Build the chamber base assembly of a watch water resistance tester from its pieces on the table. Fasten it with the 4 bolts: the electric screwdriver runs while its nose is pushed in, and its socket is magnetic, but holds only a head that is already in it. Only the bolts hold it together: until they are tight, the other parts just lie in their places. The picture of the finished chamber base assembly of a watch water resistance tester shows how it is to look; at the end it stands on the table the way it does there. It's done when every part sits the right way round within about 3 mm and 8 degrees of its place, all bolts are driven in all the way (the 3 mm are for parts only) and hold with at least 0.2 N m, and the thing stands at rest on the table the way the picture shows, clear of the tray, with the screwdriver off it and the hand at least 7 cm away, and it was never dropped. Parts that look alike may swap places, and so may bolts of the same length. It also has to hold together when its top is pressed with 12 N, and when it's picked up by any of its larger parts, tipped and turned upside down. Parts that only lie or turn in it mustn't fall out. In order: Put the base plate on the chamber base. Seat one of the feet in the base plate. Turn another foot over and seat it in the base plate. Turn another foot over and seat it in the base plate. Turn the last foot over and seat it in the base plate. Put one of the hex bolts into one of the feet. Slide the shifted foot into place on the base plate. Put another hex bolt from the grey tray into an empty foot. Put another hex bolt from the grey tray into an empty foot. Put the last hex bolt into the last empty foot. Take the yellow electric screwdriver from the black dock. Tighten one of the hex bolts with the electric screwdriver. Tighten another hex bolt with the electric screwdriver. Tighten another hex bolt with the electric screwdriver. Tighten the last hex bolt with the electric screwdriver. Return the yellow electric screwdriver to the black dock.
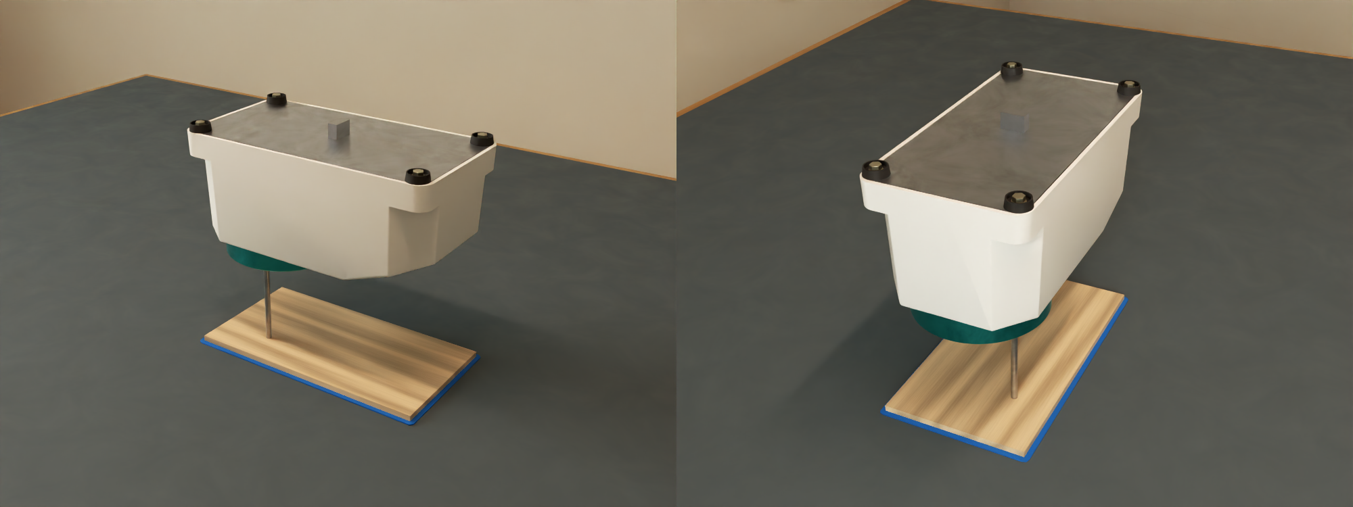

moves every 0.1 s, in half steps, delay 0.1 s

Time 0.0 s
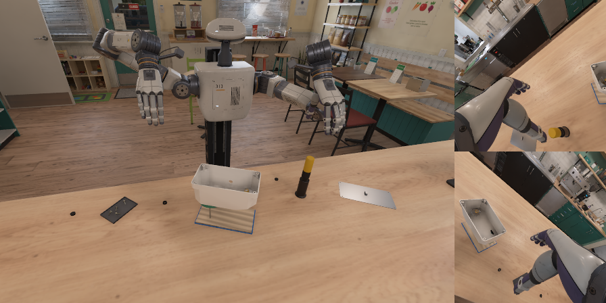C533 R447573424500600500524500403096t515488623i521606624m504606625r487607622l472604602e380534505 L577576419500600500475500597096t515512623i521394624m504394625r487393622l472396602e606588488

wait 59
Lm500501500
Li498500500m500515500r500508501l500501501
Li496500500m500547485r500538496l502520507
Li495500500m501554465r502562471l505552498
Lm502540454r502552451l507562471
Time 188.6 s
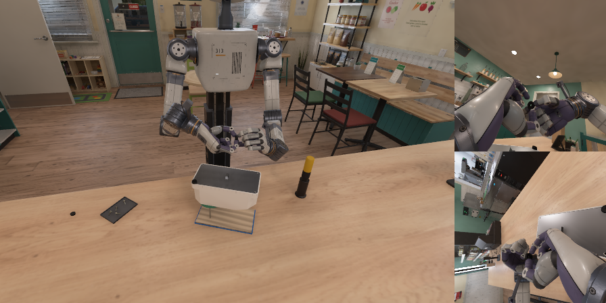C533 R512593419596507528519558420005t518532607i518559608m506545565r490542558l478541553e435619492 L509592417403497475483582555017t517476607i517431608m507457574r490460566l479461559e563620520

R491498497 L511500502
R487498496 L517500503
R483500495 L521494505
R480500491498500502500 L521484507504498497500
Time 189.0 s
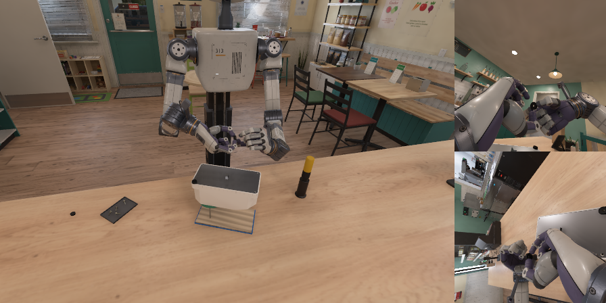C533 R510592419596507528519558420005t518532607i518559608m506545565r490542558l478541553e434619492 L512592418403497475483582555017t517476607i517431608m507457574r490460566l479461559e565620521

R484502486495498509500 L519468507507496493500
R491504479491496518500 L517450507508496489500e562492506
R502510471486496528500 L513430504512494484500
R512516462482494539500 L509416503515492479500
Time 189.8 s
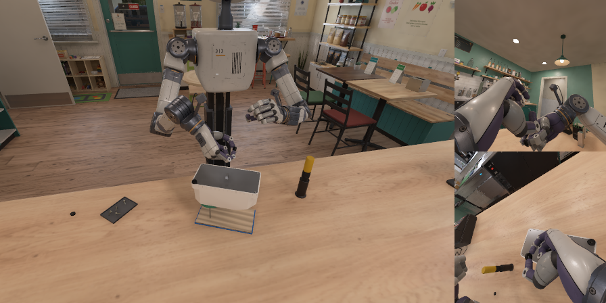C533 R510598407582548529505546411005t518532607i518559608m506545565r490542558l478541553e432608475 L518569421408521468494575566017t517476607i517431608m507456574r490460566l479461559e601604518

R532520457476492552500 L560472533517490479500
R533522454474492555500 L573484539517490479500
R535524454473490557500 L584492543519490477500
R536524456474490555500 L584496545517490477500
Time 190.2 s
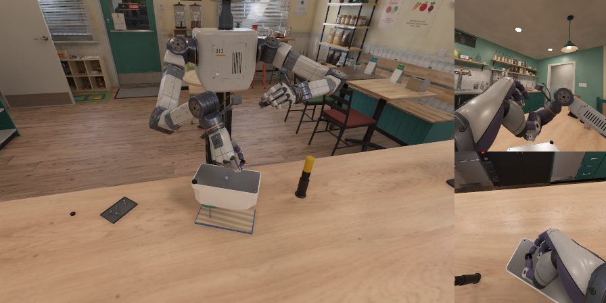C533 R517605396550584521495526404005t518532606i518559608m506545565r490542558l478541553e441595460 L533563429416541464500566575017t517476607i517431608m507456574r490460566l479461559e633558524

R534524458476492550500 L580496544517490477500
R527524467478492540500 L569498538515492479500
R521522477483494531500 L562496533513492482500
R515520481486496527500 L555498530513494482500
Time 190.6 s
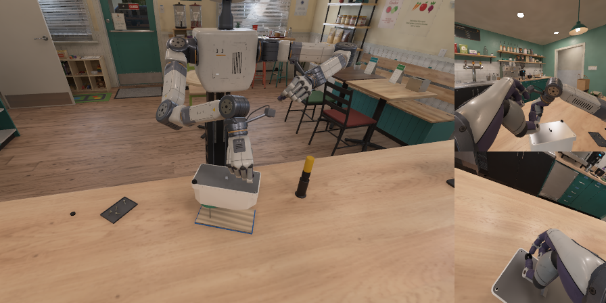C533 R522610388520598509496510401004t518532606i518559608m506545565r490542558l478541553e449588456 L548562436425556464503558582017t517476607i517431608m507456574r490460566l479461559e638540535

R514514484491496520500 L546496525510496484500
R509512491494498511500 L533498517506496489500
R505508495497500505500 L522500511505498493500
R504508497498500502500 L517500507505498493500
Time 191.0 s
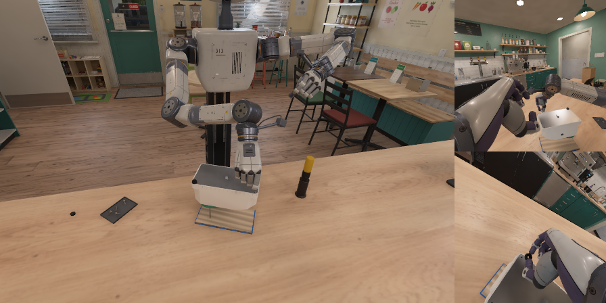C533 R524614384505600502497502400004t518532606i518559608m506545565r490542558l478541553e455585455 L559562442433566465505551586017t517476607i517431608m507456574r490460566l479461559e638527546

R502506498499498504500 L518500509505498493500
R502506498 L518500511505498495500
R504506497499500504500 L520500511503498495500
R504506497497500505500 L520498511503498495500
